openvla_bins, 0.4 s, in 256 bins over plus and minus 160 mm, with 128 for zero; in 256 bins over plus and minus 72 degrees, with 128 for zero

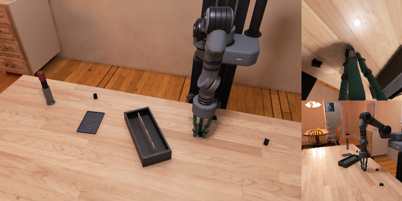R 229 152 1167, 1 77 64, -19 63 -75, 31. Base. Camera 886, -1 -77 -64

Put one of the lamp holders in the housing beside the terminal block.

128 128 128 128 128 128 35 128 128 128
